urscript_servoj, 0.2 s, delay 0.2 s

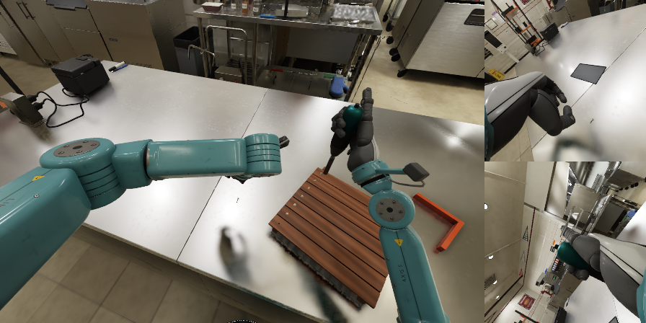R joints 5 13 -1 123 -120 15 -116, 515 -177 346, 46 80 39, 86 -50 1, 0, tips 66 96 78, 20 29 79, 5 25 65. L joints 79 6 -89 93 40 -113 139, 496 24 139, 14 -10 -99, -56 -83 0, 2, tips 18 -35 107, 18 -59 107, 6 -43 74. Torso joints 297. Base. Head 0 48. Camera 151 -1 591, 67 0 -74, 0 -100 0
servoj([0.0956, 0.2259, -0.0199, 2.1505, -2.0947, 0.2688, -2.0310]) # right
rq_move(255) # right
set_thumb([0.066, 0.096, 0.078]) # right
set_index([0.020, 0.029, 0.079]) # right
set_middle([0.005, 0.025, 0.065]) # right
servoj([1.3723, 0.0987, -1.5482, 1.6146, 0.6954, -1.9739, 2.4305]) # left
rq_move(250) # left
set_thumb([0.018, -0.035, 0.107]) # left
set_index([0.018, -0.059, 0.107]) # left
set_middle([0.006, -0.043, 0.074]) # left
set_torso([0.297])
set_base([0.000, 0.000, 0.0000])
set_head([-0.0010, 0.8387])

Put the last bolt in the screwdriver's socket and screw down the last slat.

servoj([0.0949, 0.2219, -0.0135, 2.1552, -2.1021, 0.2811, -2.0265]) # right
set_thumb([0.065, 0.096, 0.080]) # right
set_index([0.021, 0.029, 0.069]) # right
set_middle([0.005, 0.029, 0.060]) # right
servoj([1.3723, 0.0968, -1.5487, 1.6135, 0.6956, -1.9761, 2.4309]) # left
rq_move(249) # left
set_index([0.019, -0.060, 0.108]) # left
set_base([-0.001, -0.004, 0.0174])
